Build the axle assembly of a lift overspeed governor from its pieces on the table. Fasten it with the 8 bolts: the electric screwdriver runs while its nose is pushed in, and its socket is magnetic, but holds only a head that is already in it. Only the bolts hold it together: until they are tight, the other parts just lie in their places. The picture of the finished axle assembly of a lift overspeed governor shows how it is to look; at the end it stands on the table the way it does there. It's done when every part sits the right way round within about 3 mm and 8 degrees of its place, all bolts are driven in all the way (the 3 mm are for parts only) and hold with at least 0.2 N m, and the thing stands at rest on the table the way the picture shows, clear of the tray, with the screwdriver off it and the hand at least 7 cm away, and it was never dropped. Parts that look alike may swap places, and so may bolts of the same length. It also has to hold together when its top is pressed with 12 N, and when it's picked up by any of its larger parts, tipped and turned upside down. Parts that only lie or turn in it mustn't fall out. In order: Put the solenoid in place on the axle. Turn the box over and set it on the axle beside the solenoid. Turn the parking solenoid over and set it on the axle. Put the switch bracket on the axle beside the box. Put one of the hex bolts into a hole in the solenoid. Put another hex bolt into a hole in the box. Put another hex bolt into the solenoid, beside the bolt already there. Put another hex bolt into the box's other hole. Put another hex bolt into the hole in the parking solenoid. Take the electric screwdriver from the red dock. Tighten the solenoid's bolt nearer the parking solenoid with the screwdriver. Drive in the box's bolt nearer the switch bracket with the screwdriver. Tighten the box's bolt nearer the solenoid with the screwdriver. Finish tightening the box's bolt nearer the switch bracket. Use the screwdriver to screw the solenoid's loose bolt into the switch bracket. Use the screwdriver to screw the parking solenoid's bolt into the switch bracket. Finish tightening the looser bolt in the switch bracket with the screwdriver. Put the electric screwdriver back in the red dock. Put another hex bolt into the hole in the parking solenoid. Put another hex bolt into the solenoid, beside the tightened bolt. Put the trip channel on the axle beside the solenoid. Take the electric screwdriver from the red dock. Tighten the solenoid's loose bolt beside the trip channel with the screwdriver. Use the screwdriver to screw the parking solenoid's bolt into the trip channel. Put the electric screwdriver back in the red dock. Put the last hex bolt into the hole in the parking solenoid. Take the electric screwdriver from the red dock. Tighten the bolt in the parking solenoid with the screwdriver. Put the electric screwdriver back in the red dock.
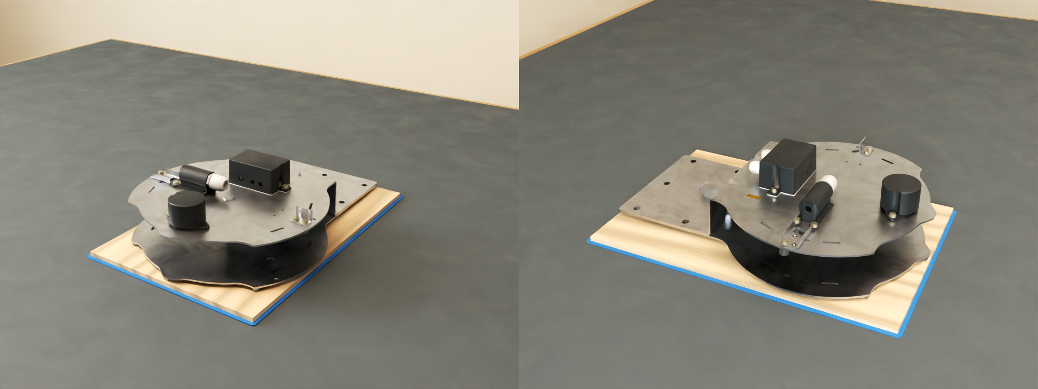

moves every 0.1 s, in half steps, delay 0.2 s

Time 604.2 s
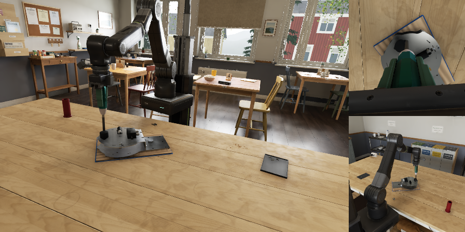C520 R430567461498600501516499599031e469465533

hold
hold
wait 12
R501502502
R501504502
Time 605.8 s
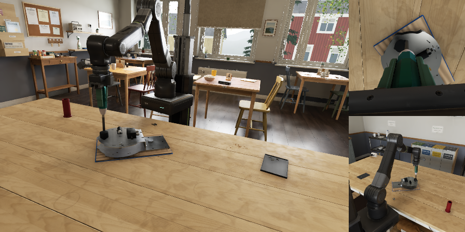C520 R430566461498600501516499599031e469465533

hold
R501506502
hold
hold
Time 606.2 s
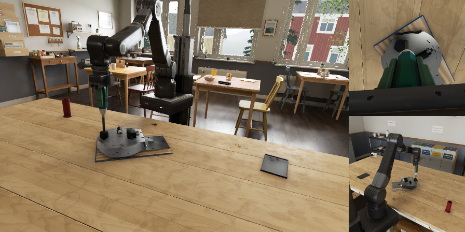C520 R430567461498600501516499599031e469465533

hold
hold
R501502502
R501500502
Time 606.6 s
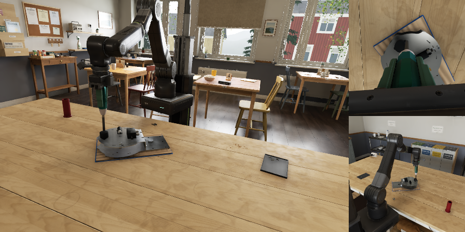C520 R430567461498600501516499599031e469465533

R501500502
R501500502
hold
hold
hold
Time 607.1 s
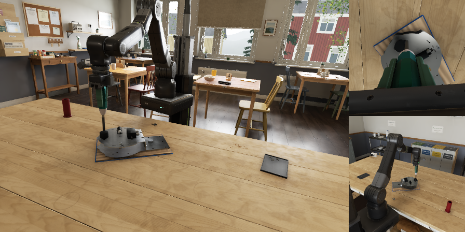C520 R430567461498600501516499599031e469465533

hold
hold
hold
hold
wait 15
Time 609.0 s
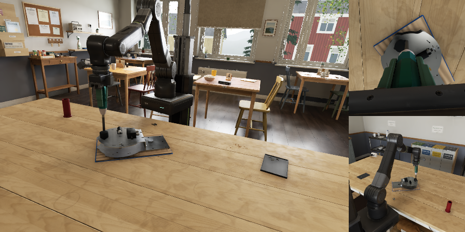C520 R430567461498600501516499599031e469465533

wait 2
R501500502
R501498502
R501496502
R501492502
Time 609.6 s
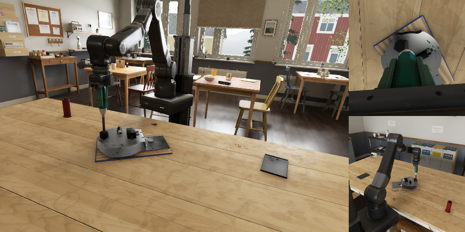C520 R430566461498600501516499599031e469465533

hold
R499494503
R499498503
R499500503
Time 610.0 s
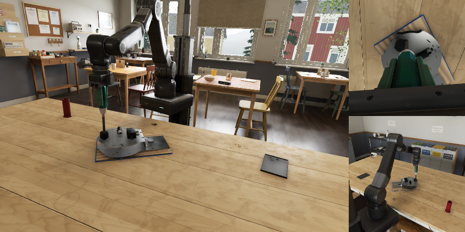C520 R430566460499600501516499599031e469465533

R499502503
R501502502
hold
R501504502
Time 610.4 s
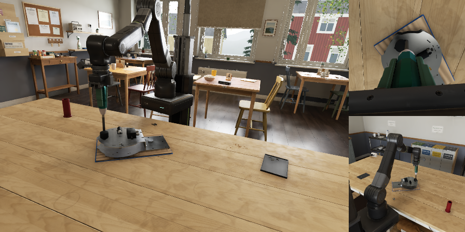C520 R430566460499600501516499599031e469465533

R499506503
R499508503
hold
hold
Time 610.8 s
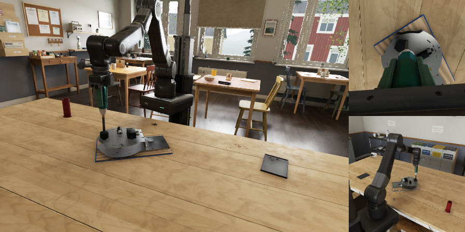C520 R430567460499600501516499599031e469465533

R501504502
hold
R503502501
R500500500
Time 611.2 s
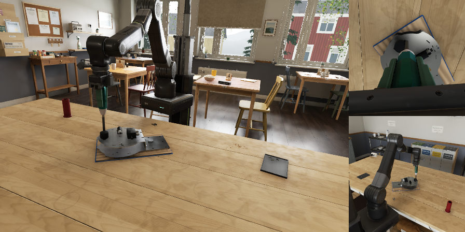C520 R430567461499600502516498599031e469465532

hold
R499500503
hold
hold
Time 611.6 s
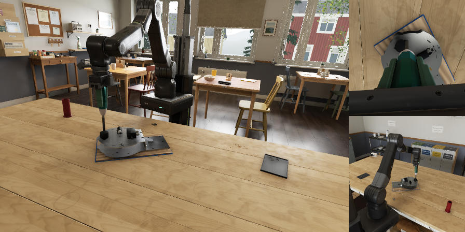C520 R430567460499600501516499599031e469465533

hold
hold
hold
hold
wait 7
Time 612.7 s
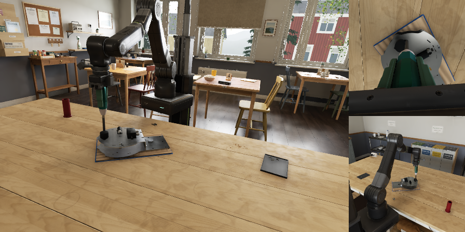C520 R430567460499600501516499599031e469465533

hold
hold
hold
hold
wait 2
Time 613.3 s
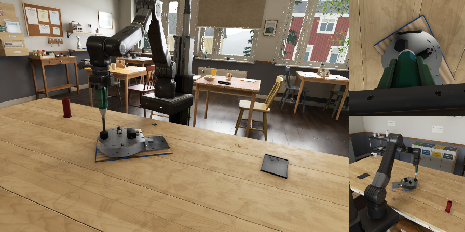C520 R430567460499600501516499599031e469465533

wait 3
R501496502
R501492502
R501486502
R499482503
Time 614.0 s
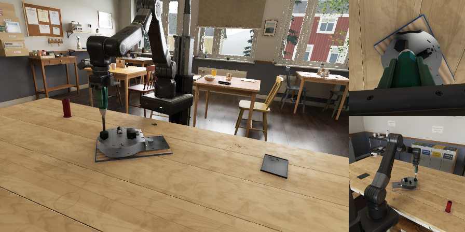C520 R430567460499600501516499599031e469465533

R500480504
R500476504
R502470504
R504474503
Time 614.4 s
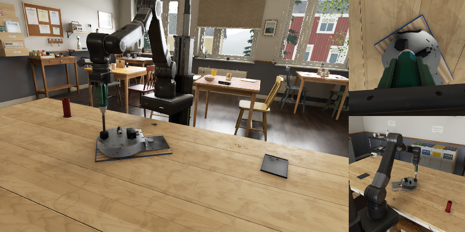C520 R430564461499600501516499599031e469464534

R505480502
R504488503
hold
hold
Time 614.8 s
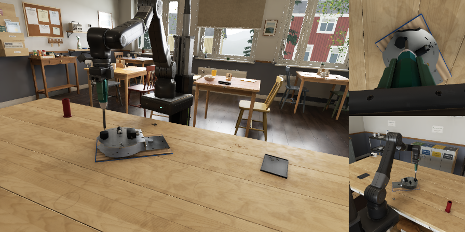C520 R431559461499600501516499599031e470462535

hold
hold
hold
hold
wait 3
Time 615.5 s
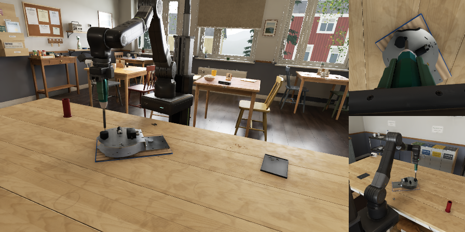C520 R431559461499600501516499599031e470462536

hold
hold
hold
hold
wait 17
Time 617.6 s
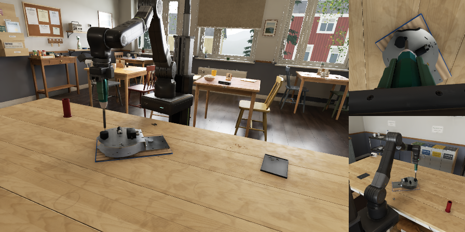C520 R431559461499600501516499599031e470462536

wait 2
R505494497
R512490489
R525486475
R541484459
R555486442
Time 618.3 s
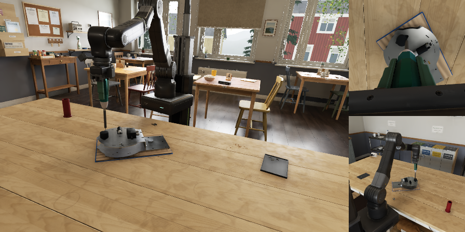C520 R432558459499600501516499599031e471463535

R567492431
R567498431
R559506442
R541510459
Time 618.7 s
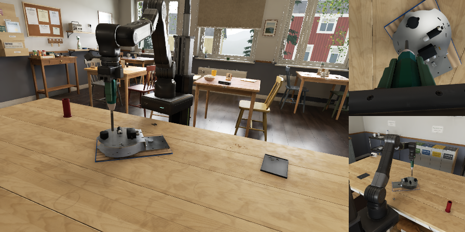C520 R445557445499600501516499599031e476467529

R526510477
R512504489
hold
hold
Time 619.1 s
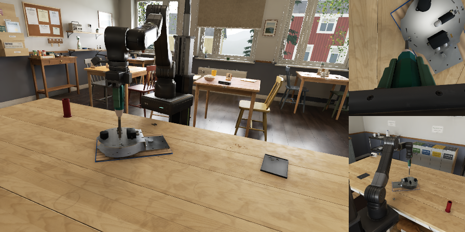C520 R453559437499600501516499599031e480473522

R500496504
hold
hold
hold
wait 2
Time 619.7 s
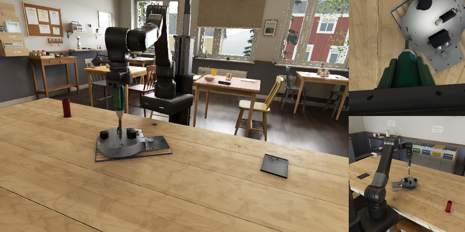C520 R453560437499600501516499599031e480474522

hold
hold
hold
hold
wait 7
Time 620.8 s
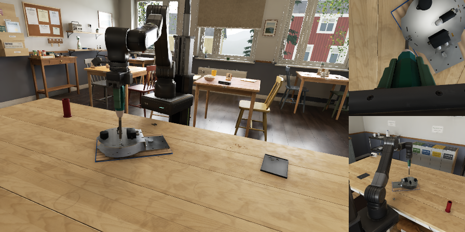C520 R453560437499600501516499599031e480474522

hold
hold
hold
hold
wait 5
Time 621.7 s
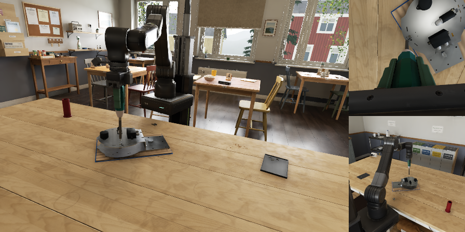C520 R453560437499600501516499599031e480474522

hold
hold
hold
hold
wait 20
